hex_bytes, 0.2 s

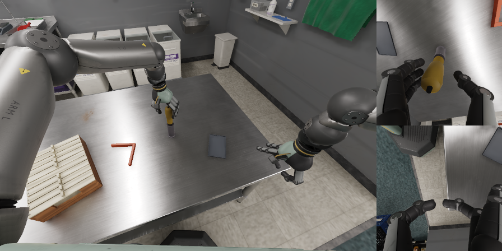R 330 509 230, 0 100 0, -29 0 96, 12, tips 0 -16 129, 23 101 131, 0 14 131, -23 103 129. L -108 513 542, 9 100 3, -98 8 20, 62, tips 0 40 145, 23 -38 146, 0 -40 147, -23 -38 147. Base. Camera 701, 0 75 66, 100 0 0

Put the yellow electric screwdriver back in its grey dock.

800800800800800800E768008008008008008008008008008008008007F98017F08008008008228008008008007EC80080080F8008007F47FF800800800
